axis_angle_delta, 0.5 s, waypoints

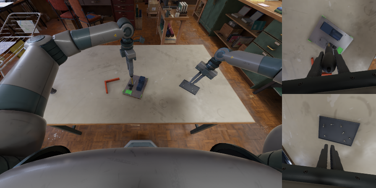R 596 -397 76, -5 34 -94, -66 -72 -23, 9. L 633 67 189, 1 0 -100, -92 -40 0, 34. Base. Head -1 56. Camera 127 -3 650, 55 0 -84, -1 -100 0

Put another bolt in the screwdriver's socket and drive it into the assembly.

right position: 0.1 -3.3 -2.0; rotation: -0.40 0.33 -0.85 22.5; gripper: 1.0
left position: 0.0 0.0 -0.3; rotation: -0.06 -1.00 -0.06 0.4; gripper: 2.4
base: 0.0 -0.1 0.0
head: -0.1 0.0
